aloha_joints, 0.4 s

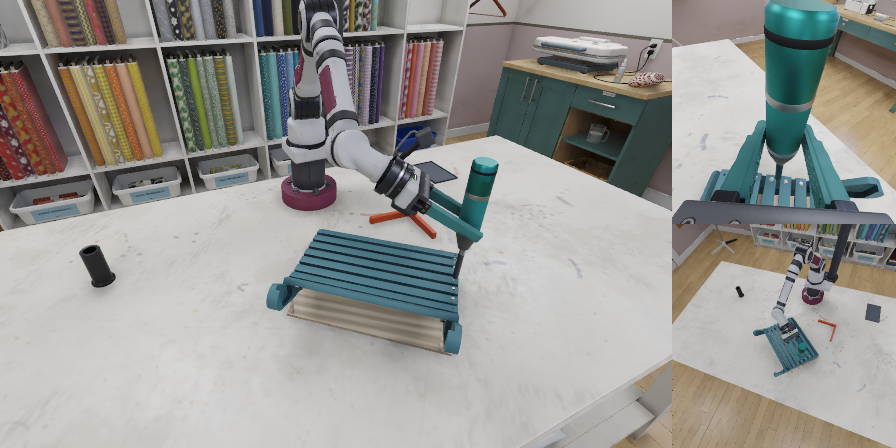R joints 12 40 91 67 62 42, 574 77 227, 55 69 -46, 78 -63 0, 38. Camera 926 -336 564, -75 35 -56, 42 91 0
[0.205, 0.702, 1.581, 1.168, 1.074, 0.725, 0.47]

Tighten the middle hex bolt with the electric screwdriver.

[0.203, 0.692, 1.598, 1.175, 1.073, 0.717, 0.00]
